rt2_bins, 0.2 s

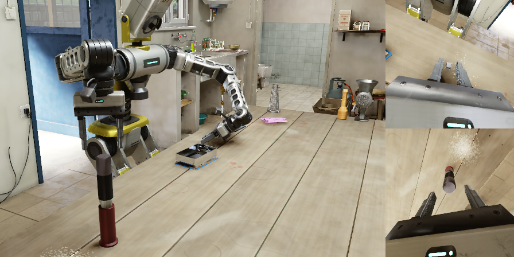R 396 -653 264, 0 -1 -100, -78 -62 0, 70. L 276 165 17, -79 -21 -58, -26 97 0, 30. Base. Camera 967 -1302 553, -44 85 -29, 89 46 1

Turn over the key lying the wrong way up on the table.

0 128 128 128 128 128 128 94 127 128 124 128 128 128 186 128 128 128
